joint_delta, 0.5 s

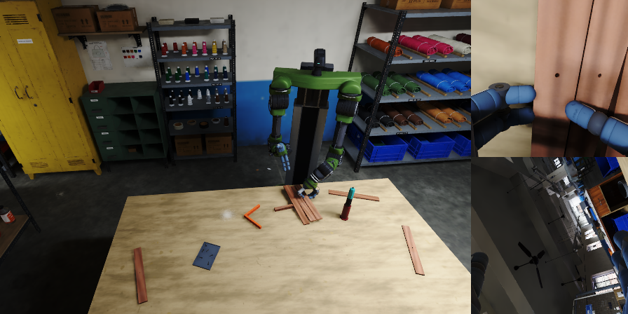R joints -18 -8 129 -127 -29 -39, 577 -132 1113, 98 12 17, 10 43 -90, 126, tips 0 -75 146, 12 74 147, -12 74 147. L joints -15 5 112 32 -83 139, 511 38 783, 6 -10 -99, 47 -87 12, 26, tips 0 23 127, 12 -21 130, -12 -21 130. Torso joints 499. Base. Camera 1867 -57 2000, -79 -21 -57, -25 97 -1

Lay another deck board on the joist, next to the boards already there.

Rt500500500i500500500m500500500 L500498497500505497485t500485492i500511495m500512495 B500500500
